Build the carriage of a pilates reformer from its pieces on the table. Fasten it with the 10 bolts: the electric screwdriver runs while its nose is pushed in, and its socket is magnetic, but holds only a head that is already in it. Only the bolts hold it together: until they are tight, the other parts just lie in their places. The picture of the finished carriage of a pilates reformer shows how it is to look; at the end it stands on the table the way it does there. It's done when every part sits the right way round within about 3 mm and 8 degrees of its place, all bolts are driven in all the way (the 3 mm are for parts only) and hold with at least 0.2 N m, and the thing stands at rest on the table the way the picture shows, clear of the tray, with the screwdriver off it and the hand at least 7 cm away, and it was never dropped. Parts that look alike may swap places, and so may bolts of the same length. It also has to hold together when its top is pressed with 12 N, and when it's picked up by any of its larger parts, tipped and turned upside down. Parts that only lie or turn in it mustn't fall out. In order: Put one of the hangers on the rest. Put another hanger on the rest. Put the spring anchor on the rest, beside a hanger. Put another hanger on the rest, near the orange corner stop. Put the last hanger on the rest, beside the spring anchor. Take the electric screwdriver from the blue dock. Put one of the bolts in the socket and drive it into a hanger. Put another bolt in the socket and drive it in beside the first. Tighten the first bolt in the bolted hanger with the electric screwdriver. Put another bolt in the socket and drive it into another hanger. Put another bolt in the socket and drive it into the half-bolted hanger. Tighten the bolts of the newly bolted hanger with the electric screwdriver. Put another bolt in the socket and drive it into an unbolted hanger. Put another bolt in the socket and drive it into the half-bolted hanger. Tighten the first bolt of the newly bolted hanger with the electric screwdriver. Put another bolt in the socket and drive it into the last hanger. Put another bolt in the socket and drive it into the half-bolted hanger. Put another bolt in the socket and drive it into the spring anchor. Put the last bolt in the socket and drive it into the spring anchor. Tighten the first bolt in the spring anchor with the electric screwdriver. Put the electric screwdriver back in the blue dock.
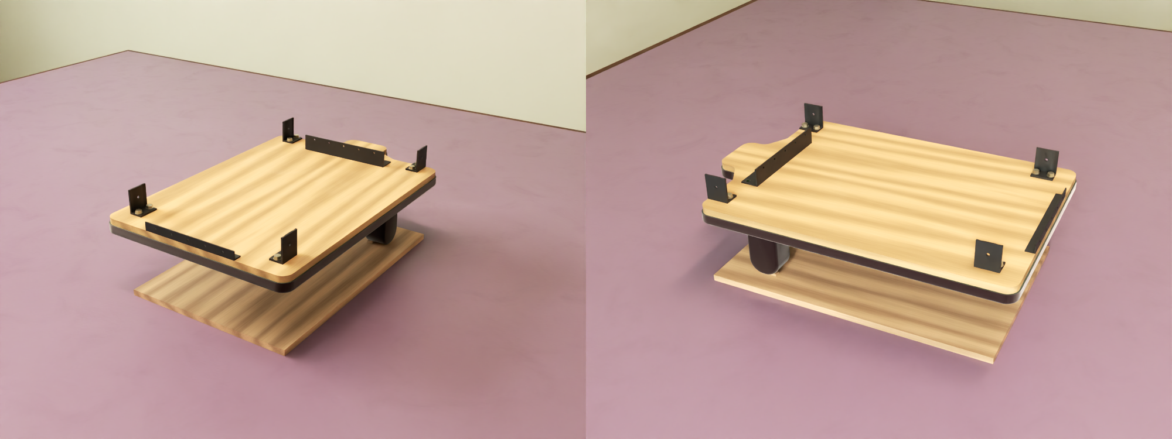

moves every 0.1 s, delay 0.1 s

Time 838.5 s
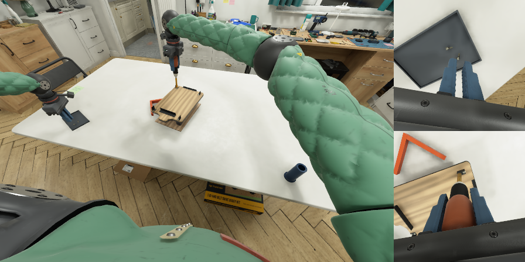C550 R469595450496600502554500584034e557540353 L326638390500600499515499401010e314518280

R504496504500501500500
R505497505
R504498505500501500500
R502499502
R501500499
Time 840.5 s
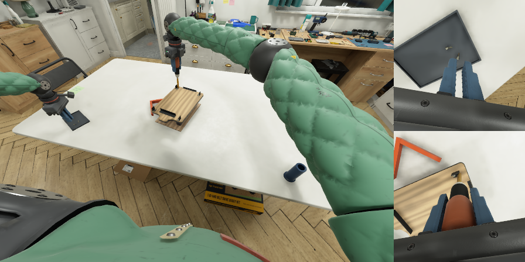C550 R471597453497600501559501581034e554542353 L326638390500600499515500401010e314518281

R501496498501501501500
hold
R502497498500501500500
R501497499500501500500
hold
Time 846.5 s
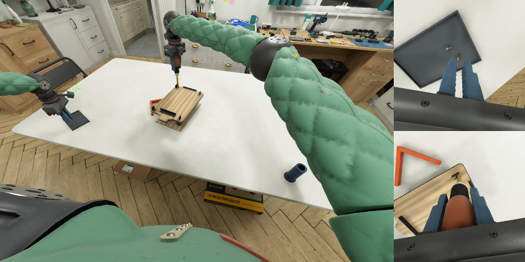C550 R471596453497600502567501574034e554541353 L326638390500600499515499401010e314518280

hold
R501496498
R501494498
R501495498500501500500
R501498497
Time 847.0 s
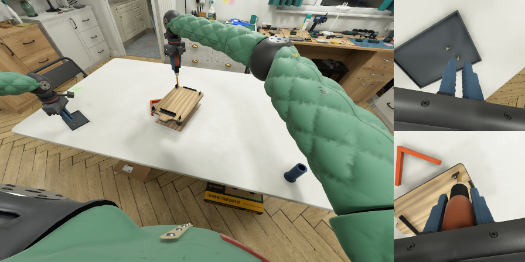C550 R471595453497600502567501574034e554541352 L326638390500600499515499401010e314518280

hold
R501499497501501500500
R502498498
R503498499500501501500
R501497500
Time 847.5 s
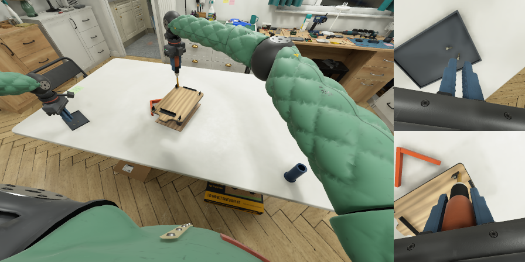C550 R471596453497600502568501573034e555541353 L326638390500600499515499401010e314518280

R499498500500501500500
R499497498
R501499497
R502505497500501501500
R502509498
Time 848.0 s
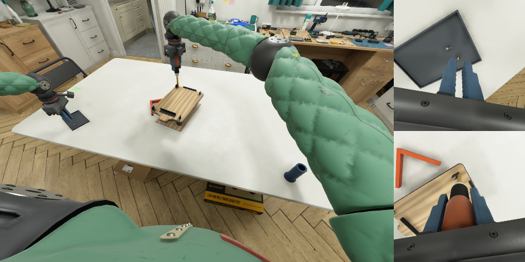C550 R471596453496600502569501572034e555541353 L326638390500600499515499401010e315518280

R501504498500501500500
R500497498
R499495498
R499496499500501501500
R501496498
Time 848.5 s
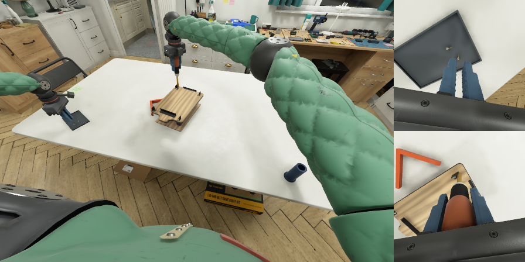C550 R471597453497600502570501571034e554541353 L326638390500600499515499401010e314518280

R501497498501501501500
R502497498
hold
R501497499500501500500
hold
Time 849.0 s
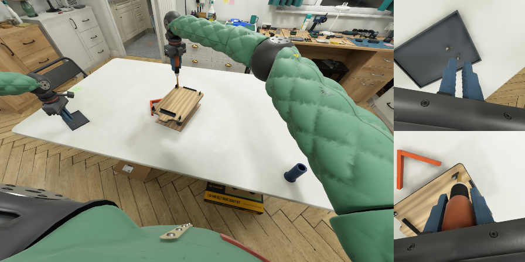C550 R471596453496600502571501570034e555541353 L326637390500600499515499401010e314518280

hold
hold
R501498498
hold
R501498498
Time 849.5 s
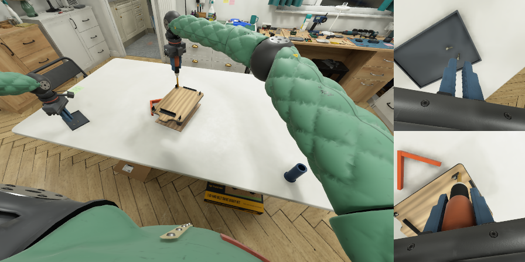C550 R471596453496600502572501569034e555541353 L326638390500600499515499401010e314518280

hold
hold
hold
hold
hold
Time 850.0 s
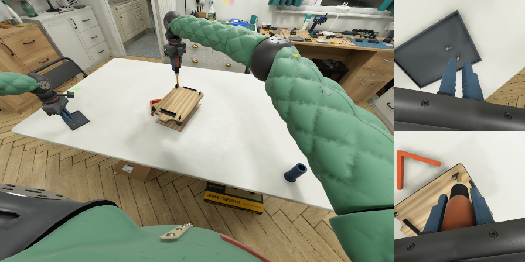C550 R471596453496600502572501569034e555541353 L326638390500600499515499401010e314518280

hold
hold
R501501498
R501507498
R500508498500501500500
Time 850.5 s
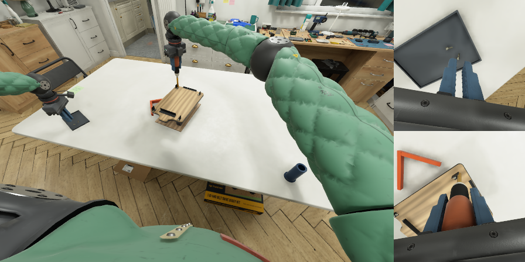C550 R471597453496600502572501569034e555541353 L326638390500600499515500401010e314518280

R500500498
R499496498500501500500
R499495498500502501500
R501496498500503501500
R502496497500503501500
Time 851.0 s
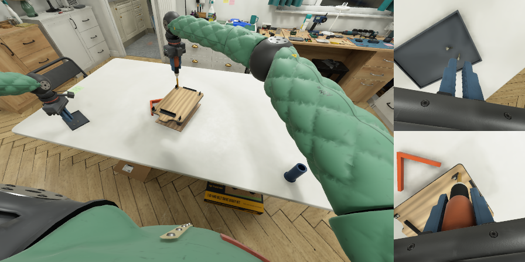C550 R470597453497600502573501568034e554541353 L326638390500600499515499401010e314518280

R502497497500503500500
R501497498500503500500
R501497498500503500500
hold
hold
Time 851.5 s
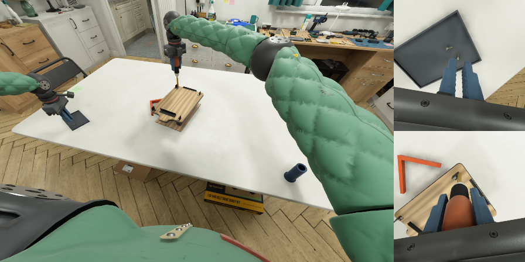C550 R471596452496600502577502564034e555541353 L326637390500600499515499401010e314518280

hold
hold
hold
hold
hold
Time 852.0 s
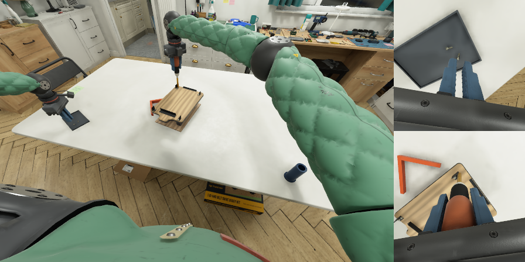C550 R471596452496600502577502563034e555541353 L326638390500600499515499401010e314518280

hold
hold
hold
hold
R501498499
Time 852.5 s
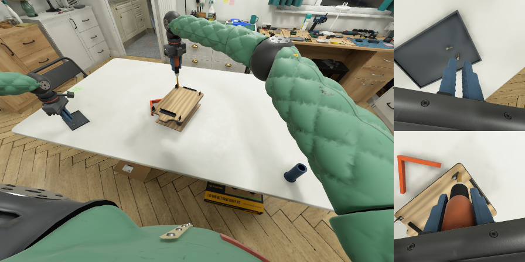C550 R471596452496600502577502563034e555541353 L326638390500600499515499401010e314518280

R501503498
R501508497
R501504498
R501495498500501500500
R500494499500502501500
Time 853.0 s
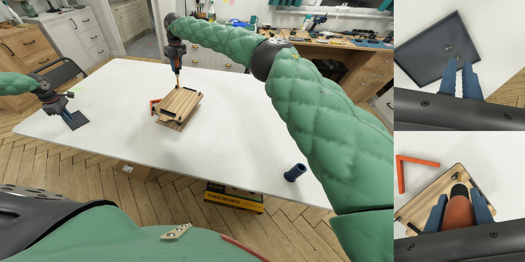C550 R471597453497600502577501563034e555542353 L326637390500600500515500401010e314518280

R500496499500502501500
R501496498500503500500
R501496498501503500500
R501497498501503500500
R501497498500504500500
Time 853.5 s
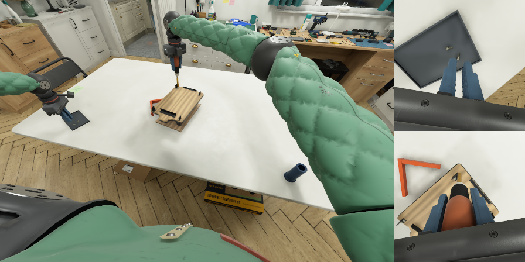C550 R471596453496600502580501559034e555541353 L326638390500600499515499401010e314518280

hold
hold
hold
hold
hold
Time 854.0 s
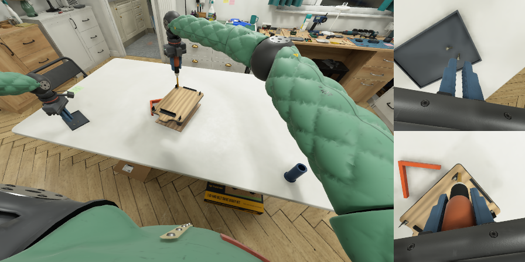C550 R471596453497600502582502557034e555541353 L326638390500600499515499401010e314518280

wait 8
R501502498
R501508498
R501506498
R501497498500501500500
R500493498
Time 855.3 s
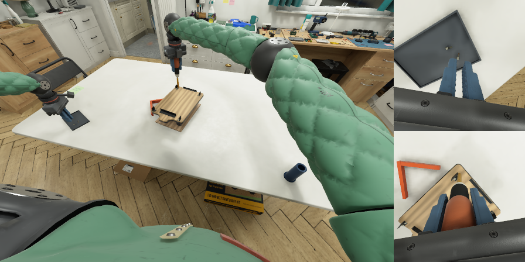C550 R471598453497600503582501557034e555542353 L326637390500600500515500401010e314518280

R500496499500502501500
R501496498500503501500
R501496497500503500500
R501497497500503500500
R501497498500504500500
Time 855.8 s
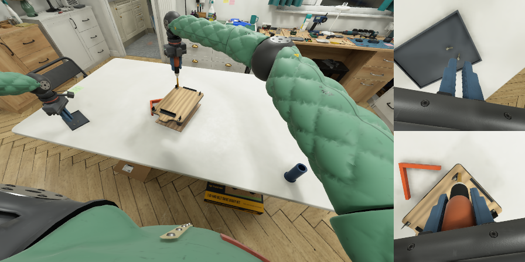C550 R471596452497600502585502553034e555541353 L326638390500600499515499401010e314518280

R501497498
hold
hold
hold
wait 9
R501501498
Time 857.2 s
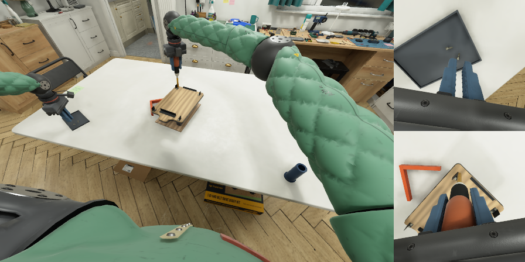C550 R471596452497600502586502550034e555541353 L326638390500600499515499401010e314518280

R500508498
R500507498500501500500
R501498498
R500494498500501501500
R500496498500502501500
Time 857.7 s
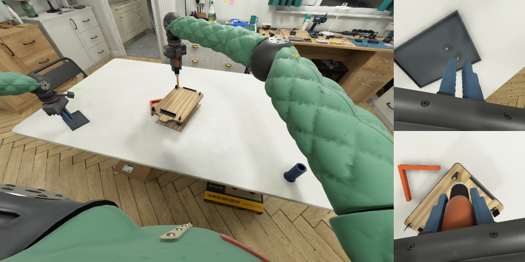C550 R471597452497600502587501550034e555541353 L326637390500600500515500401010e314518280

R502497498500503500500
R501497497501503500500
R501497497501503500500
R501497498500504500500
hold
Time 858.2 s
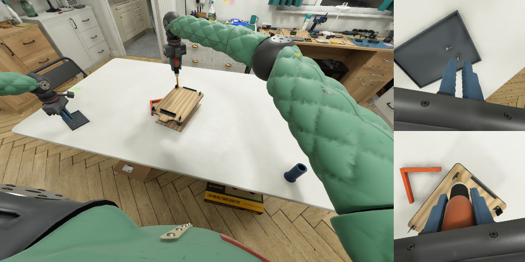C550 R471597452497600503589501546034e556541353 L326637390500600499515499401010e314518280

hold
R501497498500501501500
hold
R502498498500500500500
hold
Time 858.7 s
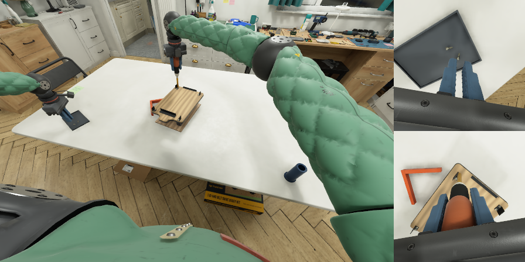C550 R471596452496600502590503543034e556541353 L326638390500600499515499401010e314518280

hold
hold
hold
hold
hold
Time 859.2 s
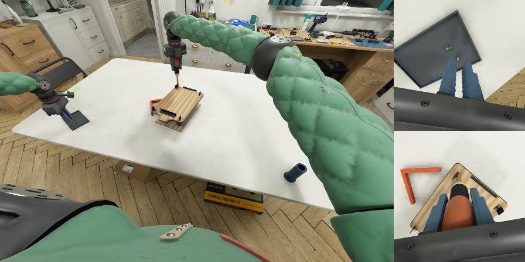C550 R471597452497600502590502543034e556541353 L326638390500600499515499401010e314518280

hold
hold
R501501498
R501508498
hold
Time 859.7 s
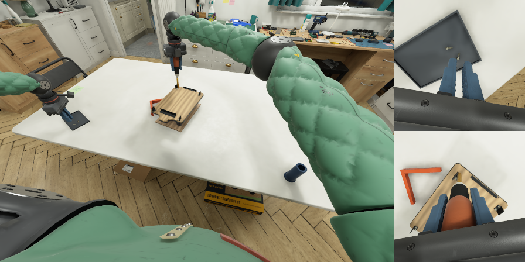C550 R471597452497600502590502543034e556541353 L326638390500600499515500401010e314518280

R502498499500501500500
R501494500
R501495499501502500500
R501496498500503500500
R501497497500503501500
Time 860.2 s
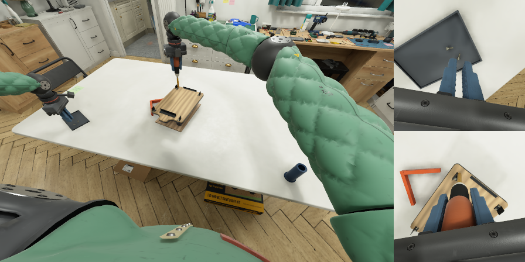C550 R471597452497600502591502541034e556541353 L326638390500600499515499401010e314518280

R501497497500503501500
R501498498500504500500
hold
hold
hold
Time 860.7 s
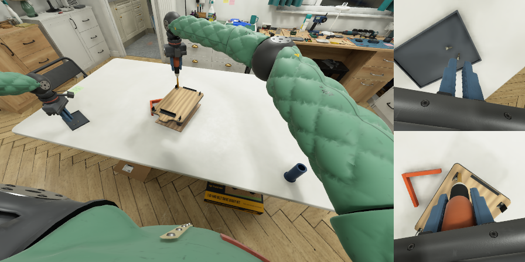C550 R471597452497600502593502536034e556541353 L326638390500600499515499401010e314518280

hold
hold
hold
hold
hold
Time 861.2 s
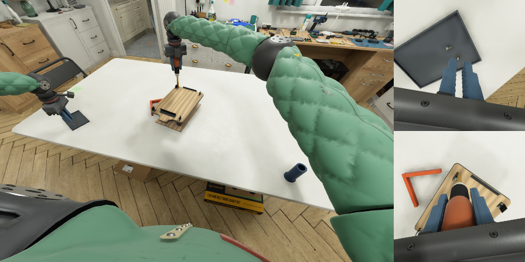C550 R471597452497600502593502536034e556541353 L326638390500600499515499401010e314518280

hold
hold
hold
hold
hold
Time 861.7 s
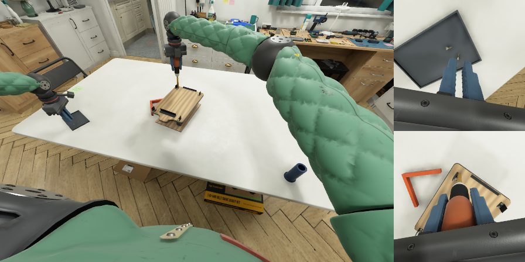C550 R471597452497600502593502536034e556541353 L326638390500600499515499401010e314518280

R501500498
R501506498
R501507499
R501499499500501500500
R500493499
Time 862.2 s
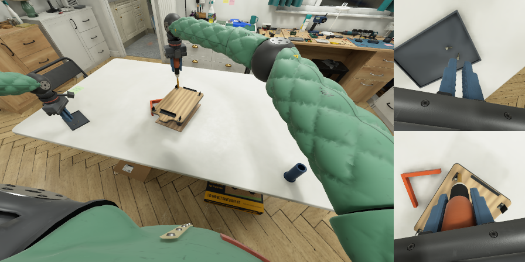C550 R471598452497600502593503536034e556542353 L326637390500600500515500401010e314518280

R500494499501502500500
R500496498501503500500
R501496497500503501500
R501497497500503501500
R502497499500504500500
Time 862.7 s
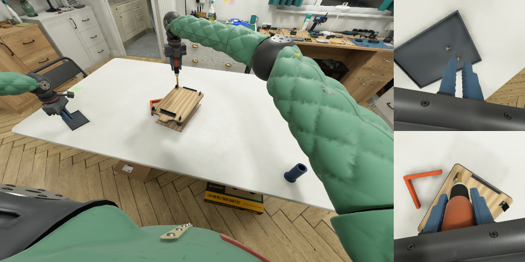C550 R471597452497600502595502532034e556540352 L326638390500600499515499401010e315518280

R501497499500503500500
R501497498500502500500
R501498498
hold
hold
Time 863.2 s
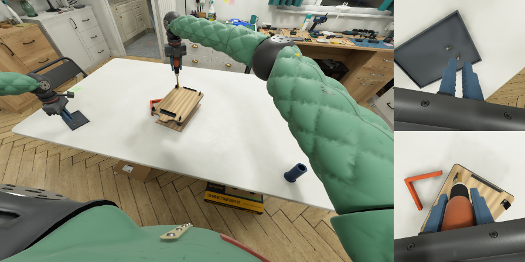C550 R471597452497600502596503528034e556541353 L326638390500600499515499401010e314518280

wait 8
R501498498
R501504498
R500508498
R500502498
R500494498500501500500
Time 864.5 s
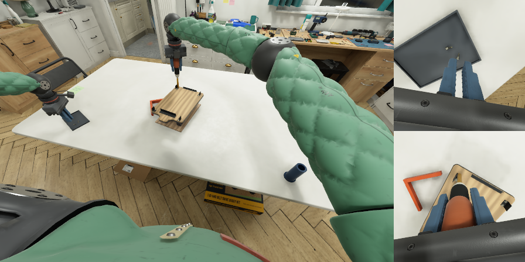C550 R471598452497600502596502528034e556541353 L326637390500600500515500401010e314518280

R499494498500502501500
R500496498500502501500
R501496498500503500500
R502496498501503500500
R502496498501503500500
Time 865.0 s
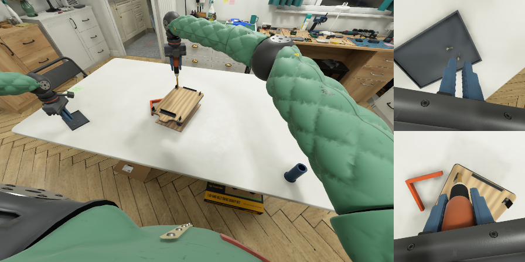C550 R471597452497600502597503524034e556541352 L326638390500600499515499401010e314518280

R502497498500504500500
R501498499
hold
hold
hold
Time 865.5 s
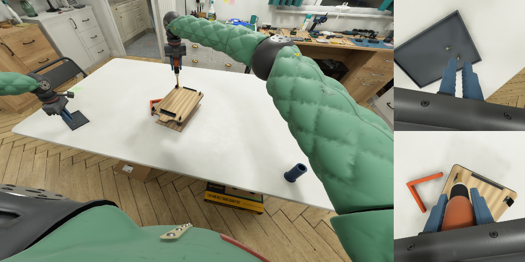C550 R471597452497600502598502520034e556540353 L326638390500600499515499401010e314518280

hold
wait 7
R501500498
R501506497
R501507497
R501499498
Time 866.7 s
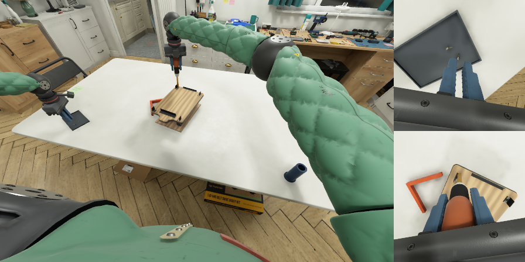C550 R471597452497600503598502520034e556541353 L326637390500600500515500401010e314518280

R500493499500501501500
R500495499500502501500
R501497498500503500500
R501497498500503500500
R502497498500503500500
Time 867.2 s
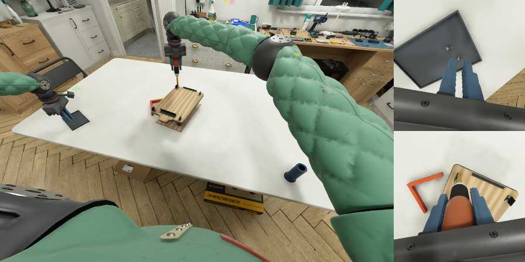C550 R471597452497600502598503517034e556540352 L326638390500600499515499401010e314518280

R502497498500504500500
R501497498500503500500
hold
hold
hold
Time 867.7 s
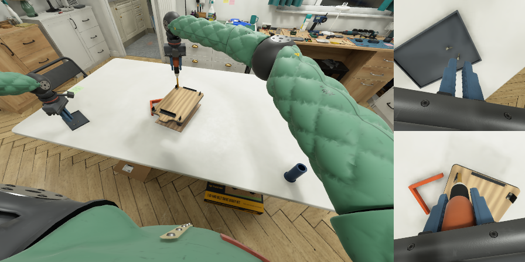C550 R471597452497600502599503513034e556540353 L326637390500600499515499401010e314518280

hold
hold
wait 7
R501501498
R501507498
R501507499500501500500
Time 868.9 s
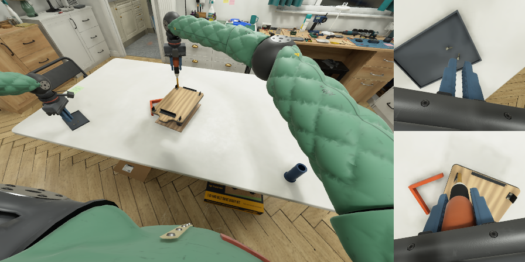C550 R471597452497600502599503513034e556540353 L326638390500600499515499401010e314518280

R502499499
R501494499500501501500
R501495498501502501500
R501496498501503500500
R501496498500503500500
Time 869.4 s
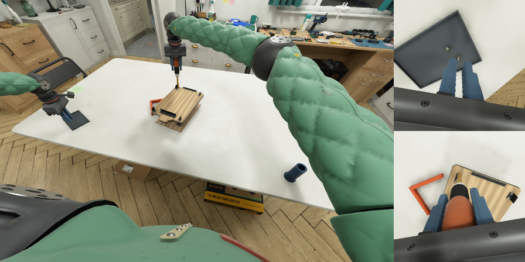C550 R471597452497600502599503511034e556541353 L326638390500600499515499401010e314518280

R501497498500503500500
R501497498500504500500
R501497498500503500500
hold
hold
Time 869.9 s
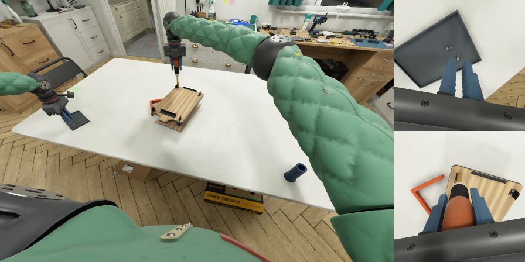C550 R471597452497600502600503505034e556540353 L326638390500600499515499401010e314518280

hold
hold
hold
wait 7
R501501498
R501508498
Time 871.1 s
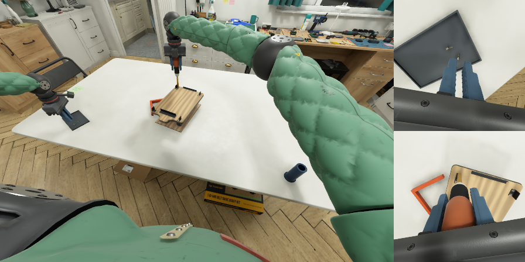C550 R471597452497600502600503505034e556540353 L326638390500600499515499401010e314518280

R501507497500501500500
R501498497
R500494498500501500500
R499495499501502501500
R501496498500503501500
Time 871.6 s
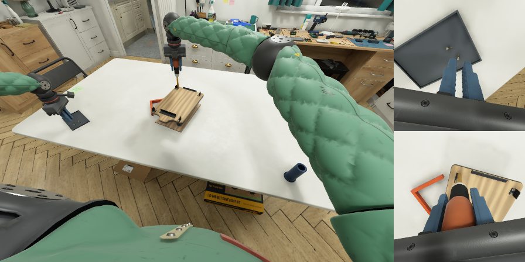C550 R471597451497600502600503503034e556541353 L326638390500600499515499401010e314518280

R502496498500503500500
R502496498500503500500
R501497498500503500500
R501498499500503500500
hold
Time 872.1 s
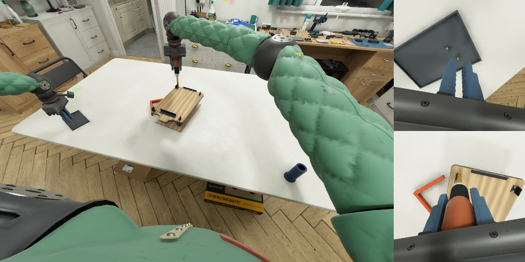C550 R471597451497600502600503498034e557540353 L326637390500600499515500401010e314518280

hold
hold
hold
hold
hold
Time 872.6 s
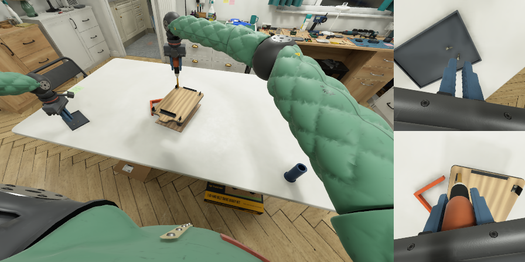C550 R471597451497600502600503496034e556540353 L326638390500600499515499401010e314518280

hold
hold
hold
hold
hold
